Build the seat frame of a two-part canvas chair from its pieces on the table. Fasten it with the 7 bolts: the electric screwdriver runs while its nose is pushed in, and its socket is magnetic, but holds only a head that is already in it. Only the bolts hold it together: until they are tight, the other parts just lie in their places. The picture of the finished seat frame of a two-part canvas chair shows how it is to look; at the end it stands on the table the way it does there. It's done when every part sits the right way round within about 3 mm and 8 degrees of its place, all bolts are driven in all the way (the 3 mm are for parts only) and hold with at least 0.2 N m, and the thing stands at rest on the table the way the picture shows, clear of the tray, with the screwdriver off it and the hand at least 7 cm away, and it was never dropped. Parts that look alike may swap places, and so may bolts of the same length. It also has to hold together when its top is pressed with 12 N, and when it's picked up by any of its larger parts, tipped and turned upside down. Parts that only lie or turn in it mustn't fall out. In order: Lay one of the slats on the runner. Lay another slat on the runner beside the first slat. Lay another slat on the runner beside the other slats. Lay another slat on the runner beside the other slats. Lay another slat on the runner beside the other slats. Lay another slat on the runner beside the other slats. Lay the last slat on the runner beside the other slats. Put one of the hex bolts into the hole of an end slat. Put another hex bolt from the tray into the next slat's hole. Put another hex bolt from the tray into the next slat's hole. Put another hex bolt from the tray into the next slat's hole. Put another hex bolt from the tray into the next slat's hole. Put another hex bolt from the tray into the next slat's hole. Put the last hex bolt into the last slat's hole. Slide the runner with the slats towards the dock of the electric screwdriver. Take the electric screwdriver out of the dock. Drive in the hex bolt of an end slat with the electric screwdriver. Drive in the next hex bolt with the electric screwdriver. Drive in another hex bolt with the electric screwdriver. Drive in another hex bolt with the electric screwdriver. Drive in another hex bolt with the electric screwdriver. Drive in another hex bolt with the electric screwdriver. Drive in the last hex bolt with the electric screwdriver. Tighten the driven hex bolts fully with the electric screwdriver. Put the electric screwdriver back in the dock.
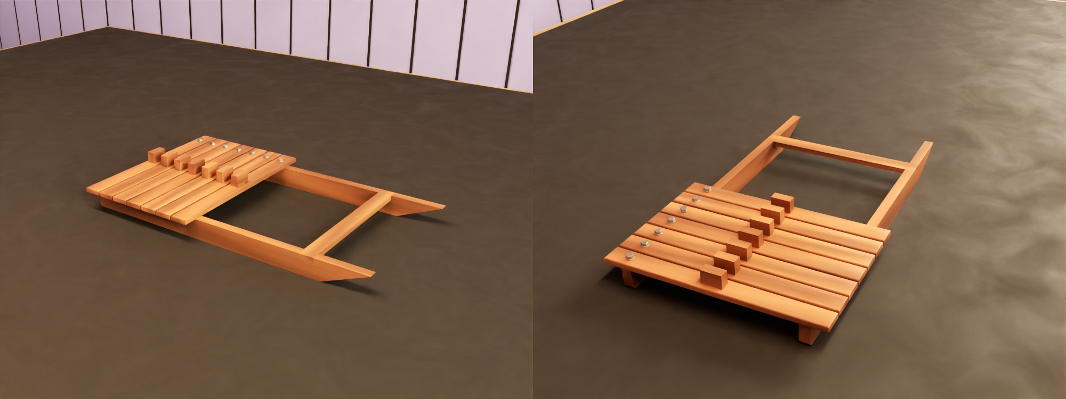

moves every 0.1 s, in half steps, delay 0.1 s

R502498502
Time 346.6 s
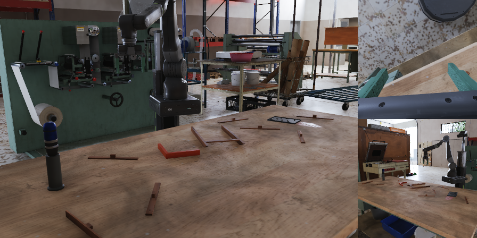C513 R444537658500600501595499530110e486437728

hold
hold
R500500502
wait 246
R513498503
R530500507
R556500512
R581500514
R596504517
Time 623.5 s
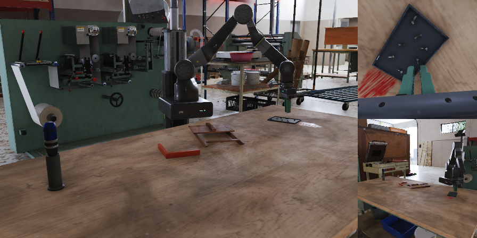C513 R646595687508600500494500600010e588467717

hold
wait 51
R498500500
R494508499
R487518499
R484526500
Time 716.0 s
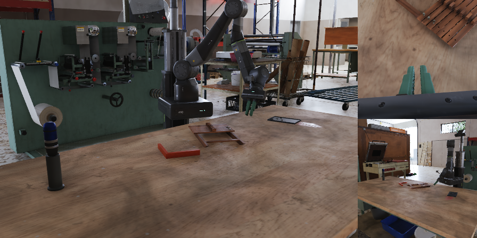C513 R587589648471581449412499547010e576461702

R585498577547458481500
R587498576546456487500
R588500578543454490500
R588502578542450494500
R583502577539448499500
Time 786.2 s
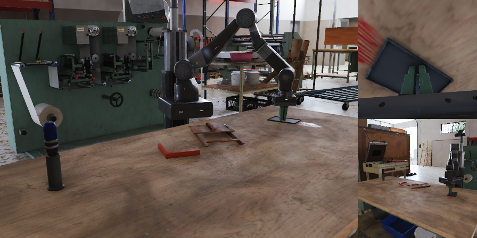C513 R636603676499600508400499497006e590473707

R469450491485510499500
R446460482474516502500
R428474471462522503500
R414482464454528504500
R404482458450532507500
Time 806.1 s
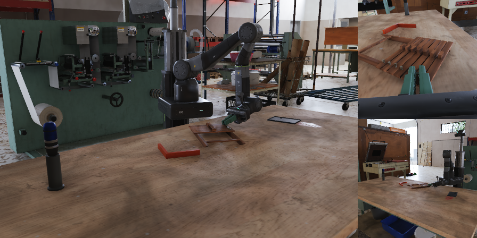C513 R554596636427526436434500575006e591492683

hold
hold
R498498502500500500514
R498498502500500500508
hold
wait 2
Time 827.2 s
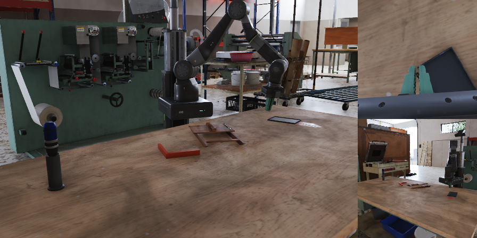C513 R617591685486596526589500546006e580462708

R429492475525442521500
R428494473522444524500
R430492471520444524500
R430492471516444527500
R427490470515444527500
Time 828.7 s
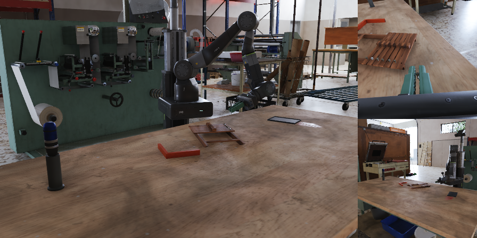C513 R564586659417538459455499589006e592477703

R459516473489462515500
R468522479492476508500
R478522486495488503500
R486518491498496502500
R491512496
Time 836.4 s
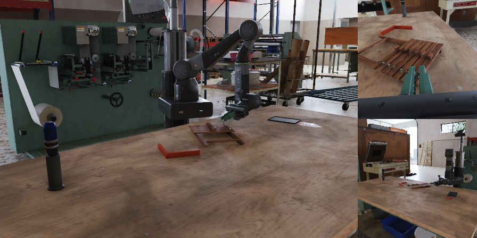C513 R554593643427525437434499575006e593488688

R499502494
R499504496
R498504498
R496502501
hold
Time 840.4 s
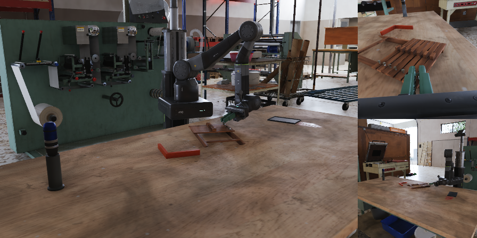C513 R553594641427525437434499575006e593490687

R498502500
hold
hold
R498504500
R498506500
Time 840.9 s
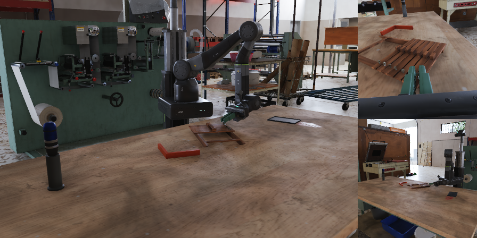C513 R553594641427525436434499575006e593490687

R496508501
R498500500
hold
hold
hold
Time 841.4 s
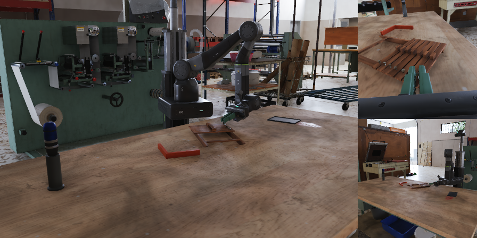C513 R553594641427525436434499575006e593490687

hold
hold
hold
hold
hold
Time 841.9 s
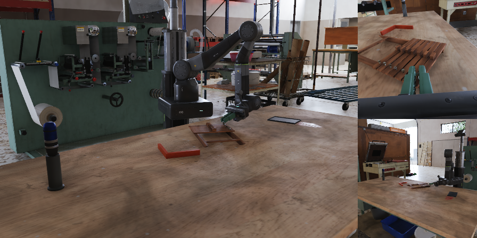C513 R553594641427525436434499575006e593490687

hold
hold
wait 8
R496498501
R497496503
hold
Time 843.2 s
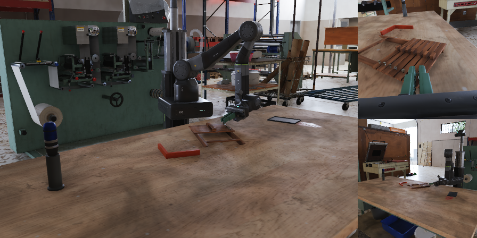C513 R553594641427525436434499575006e593489687

R498498500
R498500498
R498502500
hold
R500500502
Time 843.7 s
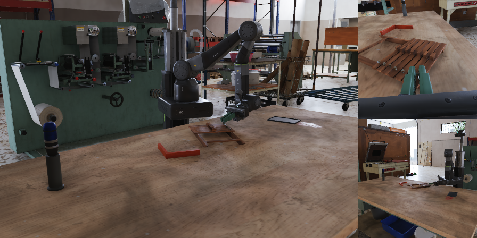C513 R553594641427525437434499575006e593489687

R498500502
hold
R496502501
hold
hold
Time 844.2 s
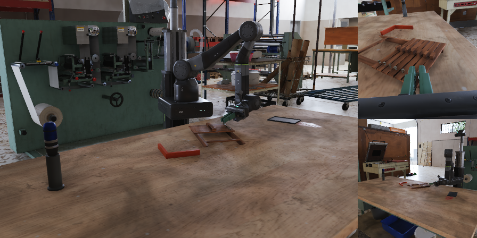C513 R553594641427525436434500575006e593490687

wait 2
R496504501
R497506503
R497508503
R498500500500500500500
R498500500502500498500
hold
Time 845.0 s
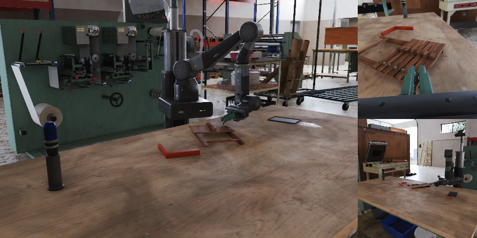C513 R553594641427524436434500575006e593490687

hold
hold
hold
hold
hold
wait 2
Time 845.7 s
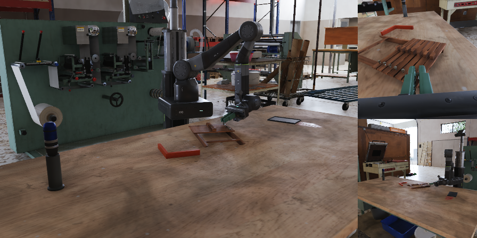C513 R553594641427525436434500575006e593490687

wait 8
R496500501
R497498503
R497496503
hold
R498498498
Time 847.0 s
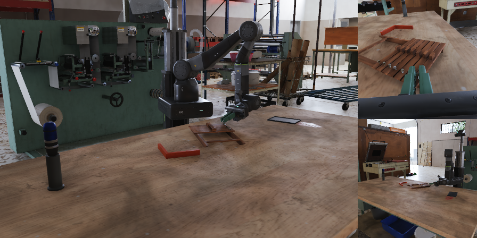C513 R553594642427525436434500575006e593489687

hold
R498500500
hold
R496500501
R496500499
hold
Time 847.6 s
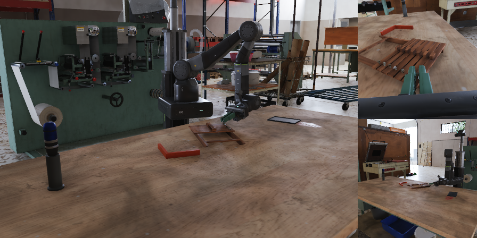C513 R553594641427525436434500575006e593489687

hold
R500500500
hold
R498500502
R497500503
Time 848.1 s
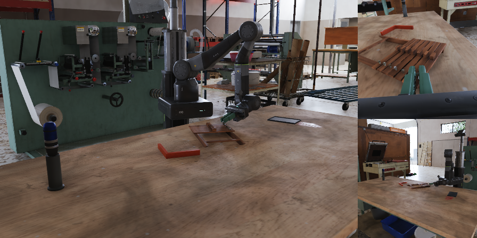C513 R553594641427525436434500575006e593490686

hold
R498502500
R498504500
R498504500
R498504500
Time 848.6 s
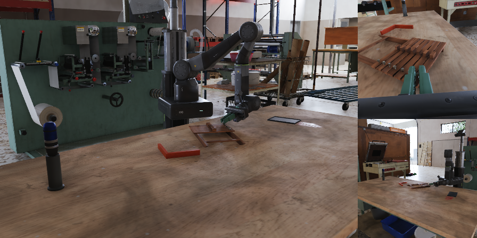C513 R553595641427525436434500575006e593490686

hold
hold
hold
hold
hold
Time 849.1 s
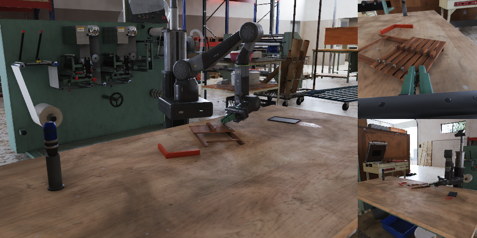C513 R553596641427525436434500575006e593491686

hold
hold
hold
hold
hold
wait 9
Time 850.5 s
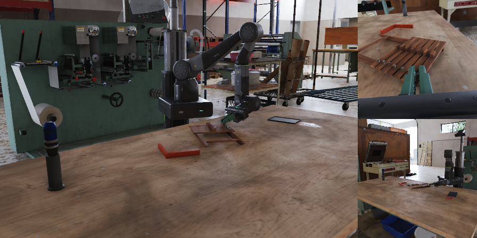C513 R553596641427525436434500575006e593491686

hold
hold
hold
hold
hold
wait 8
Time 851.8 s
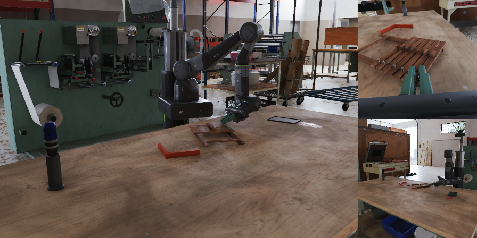C513 R553596641427525436434500575006e593491686

hold
hold
hold
hold
hold
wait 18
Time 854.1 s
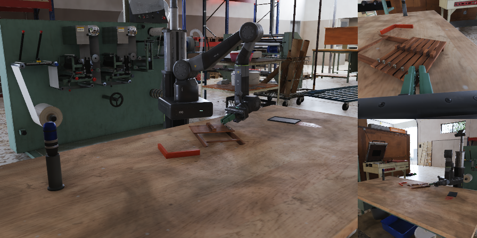C513 R553596641427525436434500575006e593491686

hold
hold
hold
hold
hold
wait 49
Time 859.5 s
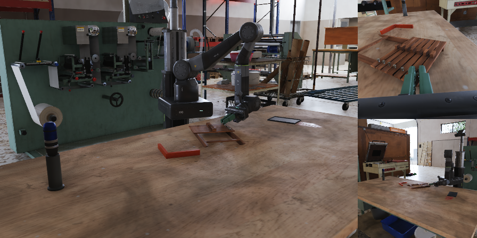C513 R553596641427525436434500575006e593491686

R497498503500500500515
R497498503500500500508
hold
hold
hold
hold
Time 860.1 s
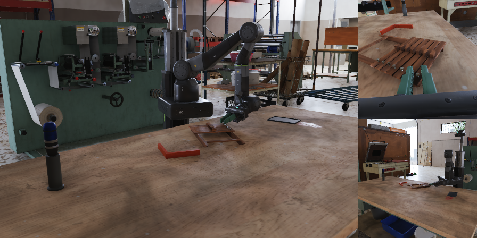C513 R553596641427525436434500575014e593491686

R498498500
R503492503
R508484508
R520472514502500498500
R533466519505502493500
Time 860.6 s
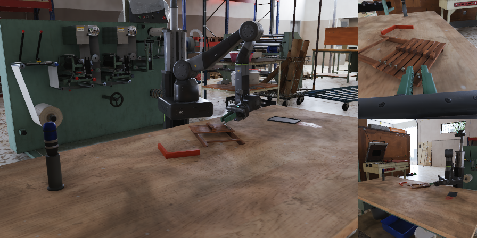C513 R555594642427525436434500575014e593490688

R557466526511508485500
R577470533518512479500
R592480536522516472500
R596488535523518468522
R600494534523518466500
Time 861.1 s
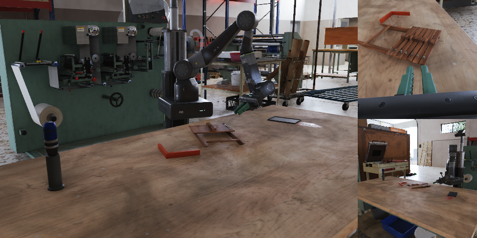C513 R574587650428547449442500581014e591476701

R605496535523518466500
R605498535521518464500
R605500535520518463500
R604500534518518463500
R606498531518516463500
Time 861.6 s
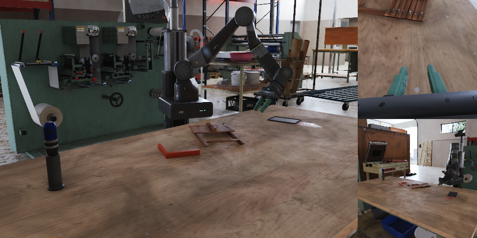C513 R602586660442576472456500590036e589471708

R606498531516518461500
R608500533515518460500
R611502536513518460500
R611502536513518460500
R607502535511518460500
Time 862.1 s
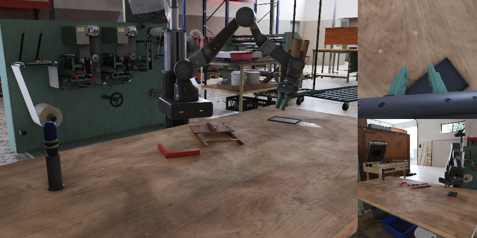C513 R632587669469595491471500596036e590471710

R597502529508516463500
R579504521505514470500
R558502513505510478500
R537502508503506485500
R522500507502504489500
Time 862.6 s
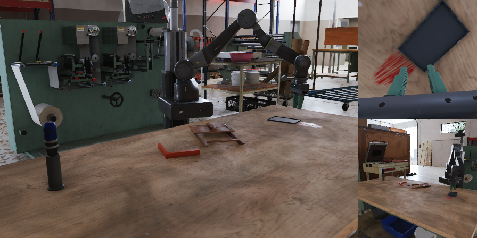C513 R655588675495600500483500598036e592473712

R509502504
R502500502
R500500500
hold
hold
hold
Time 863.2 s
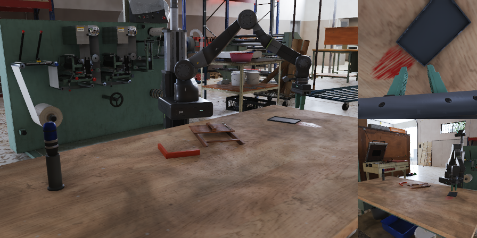C513 R657588675498600500484500599036e593474712

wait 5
B501497500
B504491500
B507484500
B510477500
B512470500
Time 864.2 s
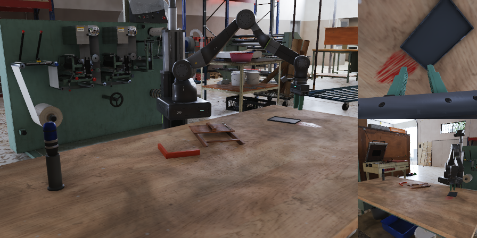C513 R653588672498600500484500599036e590474709

B515463500
B518458500
B520453499
B522448499
B524443500
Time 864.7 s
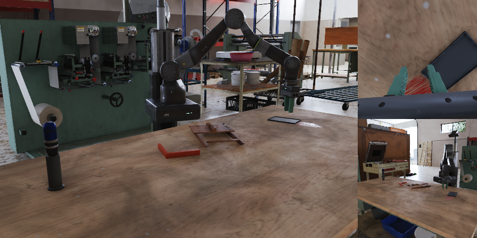C513 R635588656498600500484500599036e573474695

B525440500
B526437500
B527435499
B528434499
B529433499
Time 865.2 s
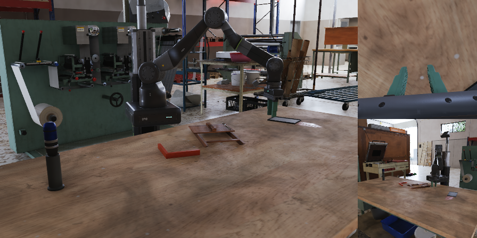C513 R607588633498600500484500599036e546474672

B529433500
B528433500
B527435500
R498498502500500498500 B526437500
B525441500
